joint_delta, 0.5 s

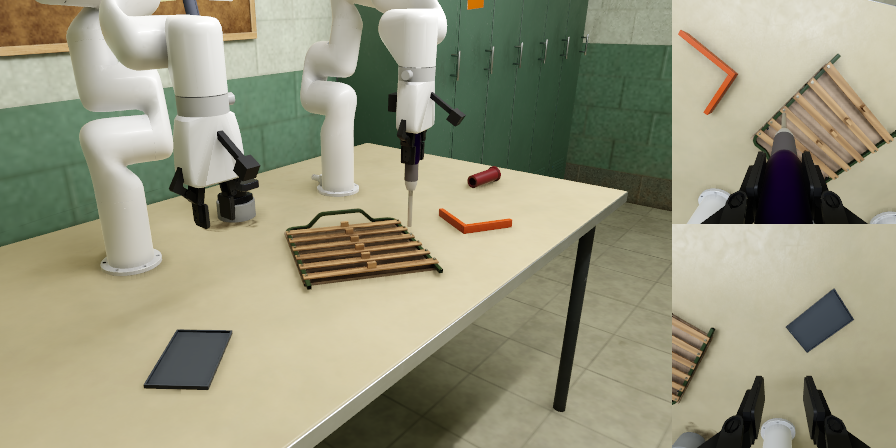R joints -20 -19 15 137 6 62 -8, 429 -351 220, 0 0 -100, 0 -100 0, 40. L joints 92 -14 -64 124 -13 64 45, 452 150 218, -2 0 -100, 18 -98 0, 36. Camera 1127 -812 512, -64 68 -37, 73 68 -2

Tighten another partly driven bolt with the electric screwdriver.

R500499500500500499500500 L509525478506521477478464
